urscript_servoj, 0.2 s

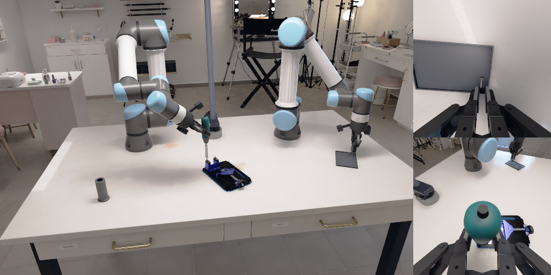R joints 4 -4 121 95 45 -120, 382 -91 210, -32 68 -66, 91 42 0, 35. L joints -61 0 141 141 90 7, 342 658 43, 0 0 -100, -93 37 0, 10. Camera 1625 -211 785, -89 9 -44, 12 99 -3
servoj([0.0771, -0.0680, 2.1178, 1.6596, 0.7886, -2.0881]) # right
rq_move(151) # right
servoj([-1.0701, -0.0070, 2.4691, 2.4590, 1.5734, 0.1262]) # left
rq_move(225) # left

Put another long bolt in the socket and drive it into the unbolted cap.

servoj([0.0747, -0.0662, 2.1232, 1.6652, 0.7881, -2.0913]) # right
rq_move(180) # right
